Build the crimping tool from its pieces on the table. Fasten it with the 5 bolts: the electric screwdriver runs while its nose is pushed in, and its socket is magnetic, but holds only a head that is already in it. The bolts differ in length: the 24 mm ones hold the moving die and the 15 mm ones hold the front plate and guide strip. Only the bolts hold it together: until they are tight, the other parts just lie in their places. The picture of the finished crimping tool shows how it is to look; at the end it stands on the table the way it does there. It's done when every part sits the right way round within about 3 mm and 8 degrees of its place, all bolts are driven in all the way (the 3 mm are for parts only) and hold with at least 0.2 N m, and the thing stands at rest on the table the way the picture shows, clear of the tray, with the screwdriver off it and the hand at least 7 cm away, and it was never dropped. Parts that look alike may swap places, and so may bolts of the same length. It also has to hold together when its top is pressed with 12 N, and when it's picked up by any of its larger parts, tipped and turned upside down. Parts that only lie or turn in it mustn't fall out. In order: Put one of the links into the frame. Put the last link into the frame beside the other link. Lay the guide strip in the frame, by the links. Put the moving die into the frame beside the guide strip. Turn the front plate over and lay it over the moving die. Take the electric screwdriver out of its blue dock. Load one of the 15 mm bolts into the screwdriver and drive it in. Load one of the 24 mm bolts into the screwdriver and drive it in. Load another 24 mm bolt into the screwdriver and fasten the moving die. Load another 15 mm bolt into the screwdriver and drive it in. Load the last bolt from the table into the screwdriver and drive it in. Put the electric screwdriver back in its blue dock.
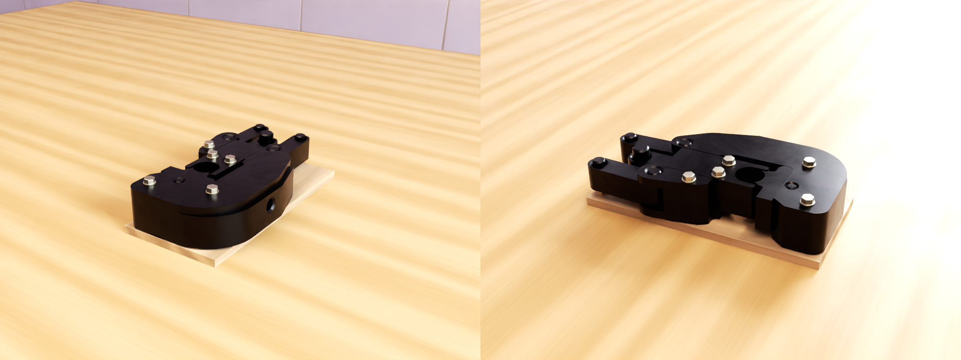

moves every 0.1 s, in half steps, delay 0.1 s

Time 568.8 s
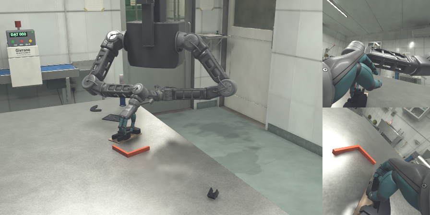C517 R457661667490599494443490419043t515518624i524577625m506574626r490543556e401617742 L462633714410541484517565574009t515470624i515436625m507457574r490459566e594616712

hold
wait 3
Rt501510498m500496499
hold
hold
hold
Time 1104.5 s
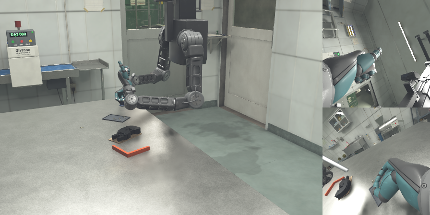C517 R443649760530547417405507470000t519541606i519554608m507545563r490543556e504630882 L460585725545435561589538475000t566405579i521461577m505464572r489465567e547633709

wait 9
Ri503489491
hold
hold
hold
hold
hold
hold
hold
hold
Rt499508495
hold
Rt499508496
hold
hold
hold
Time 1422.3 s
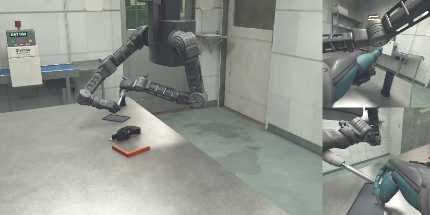C517 R434659743544573552587479455000t518540606i519553608m506545563r490543556e414604807 L445637793491561578593534484000t567406579i521466571m505470561r488471558e555634721

R497506497
R498506496
R500502497499500502500
R500500500
hold
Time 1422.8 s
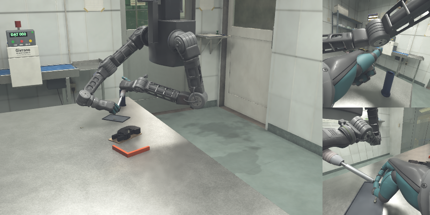C517 R434660742544573552587479455000t519540606i519553608m506545563r490543556e414604806 L445637792491561579593534484000t567406579i521466571m505470561r488471558e555634720

hold
hold
hold
hold
hold
hold
Rt501511493
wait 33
Rt500511493
hold
hold
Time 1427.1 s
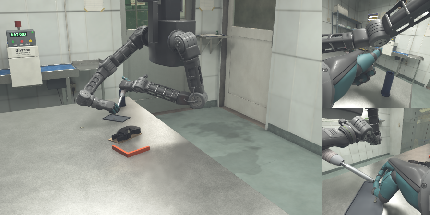C517 R434660743544574552587479455000t519540606i519553608m506545563r490543556e414604806 L445637793491561579593534484000t567406579i521466571m505470561r488471558e555634720

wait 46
Rt500510493
hold
hold
hold
hold
hold
hold
R500498500502498501500
R498496499502496504500
R498496499502496504500
hold
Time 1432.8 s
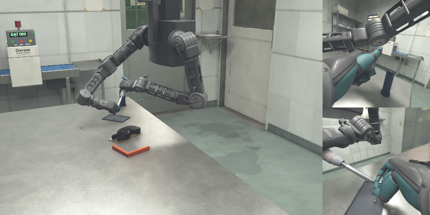C517 R434660742542574553588481457000t518540606i519553608m506545563r490543556e414603806 L445637793491561579593534484000t567406579i521466571m505470561r488471558e555634720

hold
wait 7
Rt499511493
hold
hold
hold
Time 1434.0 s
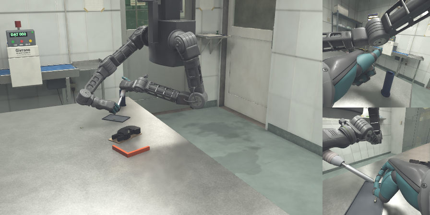C517 R434660743541574553588482457000t517540606i519553608m506545563r490543556e414603805 L445637793491561579593534484000t567406579i521466571m505470561r488471558e555634720

Rt501510493
hold
hold
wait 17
Rt502510493
hold
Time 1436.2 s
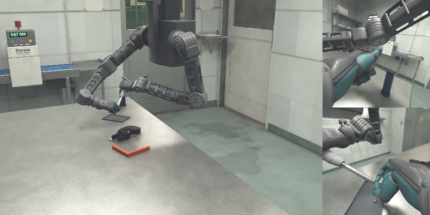C517 R434660743541574553588482457000t517540606i519553608m506545563r490543556e414603805 L445637793491561579593534484000t567406579i521466571m505470561r488471558e555634720

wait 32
Rt502510493
hold
hold
hold
hold
hold
hold
hold
hold
hold
hold
hold
hold
R499500502
Rt503510493
R500498500
R502498501
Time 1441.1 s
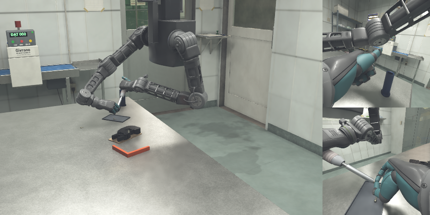C517 R433660743541574553588482457000t517540606i519553608m506545563r490543556e414603805 L445637793491561579593534484000t567406579i521466571m505470561r488471558e555634720

hold
hold
R500498500
R502496501
R500498503
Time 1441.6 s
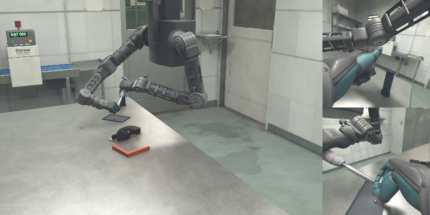C517 R434659743541574553588482457000t518540606i519553608m506545563r490543556e414603806 L445637793491561579593534484000t567406579i521466571m505470561r488471558e555634720

R500500503
R500498503
hold
hold
hold
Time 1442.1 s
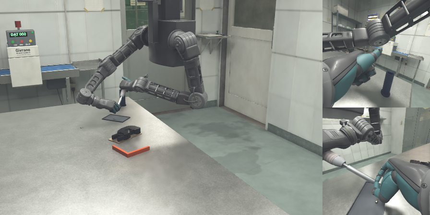C517 R434659744541574554588482457000t518540606i519553608m506545563r490543556e413603807 L445637793491561579593534484000t567406579i521466571m505470561r488471558e555634720

hold
hold
hold
hold
hold
hold
hold
hold
hold
hold
hold
hold
hold
hold
hold
hold
Rt501510494
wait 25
Ri502490494
hold
